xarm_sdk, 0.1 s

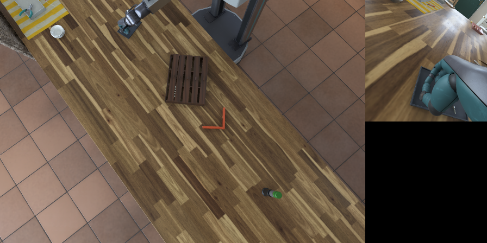R 691 -173 16, 15 11 -98, 12 -99 -9, 0, tips 18 43 103, 20 54 103, 7 33 76, -8 30 69, -17 31 61. Base. Camera 926 781 1434, -11 -17 -98, -79 61 -2
arm.set_servo_cartesian([690.7, -172.7, 15.7, -174.7, -9.0, 6.1])
arm.set_gripper_position(0)
arm.move_thumb(18.0, 42.8, 103.1)
arm.move_index(19.6, 53.8, 102.5)
arm.move_middle(7.1, 33.3, 76.3)
arm.move_ring(-8.0, 30.1, 68.9)
arm.move_little(-17.0, 30.9, 61.4)
base.move(0.0, 0.0, 0.0)

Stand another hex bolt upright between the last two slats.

arm.set_servo_cartesian([680.0, -144.1, 24.8, -174.0, -8.4, 9.0])
arm.move_thumb(18.2, 43.9, 102.3)
arm.move_index(19.9, 52.7, 101.5)
arm.move_middle(7.1, 33.3, 75.9)
arm.move_ring(-8.3, 30.4, 68.2)
arm.move_little(-16.2, 31.0, 61.9)
